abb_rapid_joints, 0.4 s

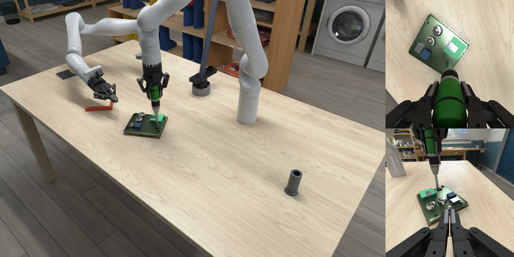R joints -59 90 -68 111 7 35 102, 448 -163 103, 0 96 -27, 100 -1 -2, 2. L joints 18 25 -27 101 13 57 62, 392 68 193, 0 -1 -100, -92 39 0, 40. Camera 1103 898 831, -60 -52 -61, -66 75 0
T_ROB_R: MoveAbsJ [-59.3,90.3,-68.0,110.5,6.9,35.4,102.1], vmax, fine, tool0;
T_ROB_R: g_MoveTo 1.7;
T_ROB_L: MoveAbsJ [18.3,25.0,-27.4,100.5,12.9,57.3,62.4], vmax, fine, tool0;
T_ROB_L: g_MoveTo 39.6;

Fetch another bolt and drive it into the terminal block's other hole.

T_ROB_R: MoveAbsJ [-58.8,90.4,-68.1,110.2,7.0,35.7,102.3], vmax, fine, tool0;
T_ROB_R: g_MoveTo 0.0;
T_ROB_L: MoveAbsJ [18.4,24.9,-27.4,100.5,13.0,57.3,62.2], vmax, fine, tool0;
T_ROB_L: g_MoveTo 29.7;
